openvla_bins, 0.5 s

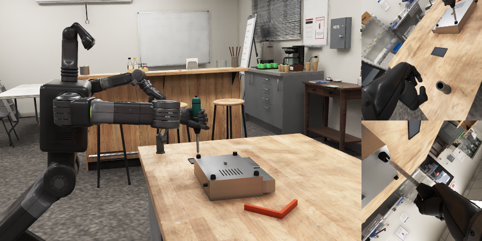R 125 11 1614, 94 11 -32, 32 0 95, 0, tips 37 65 102, 19 34 73, 6 32 73, -8 28 70, -21 27 69. L -117 -36 2044, 4 98 18, -95 -2 33, 4, tips 17 -33 107, 18 -61 108, 6 -43 74, -10 -40 66, -21 -39 59. Base. Camera 1303, -4 -98 -19

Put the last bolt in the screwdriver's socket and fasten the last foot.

129 130 127 128 128 128 0 128 129 128 128 128 128 127 128 128 128 128 128 128 128 128 128 128 128 128 128 128 10 128 128 128 128 128 128 128 128 128 128 128 128 128 128 128 128 128 128
